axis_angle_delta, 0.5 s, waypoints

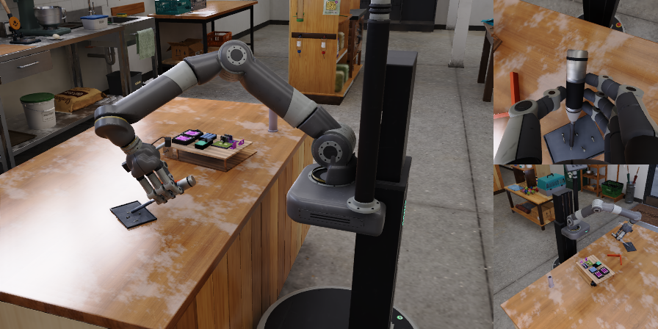R 512 207 90, -39 -37 -84, -44 88 -19, 28, tips 0 -28 176, 30 24 177, 0 23 178, -30 23 178. Base. Camera -206 1396 751, 34 -86 -39, -93 -36 -2

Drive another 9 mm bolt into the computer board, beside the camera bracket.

position: 3.9 1.4 -0.1; rotation: 0.04 -0.03 -1.00 0.5; gripper: 1.3; thumb: 0.0 2.6 -1.0; index: 0.0 -1.3 -0.4; middle: 0.0 -1.3 -0.4; ring: 0.0 -1.5 -0.6
base: 0.0 0.0 0.0
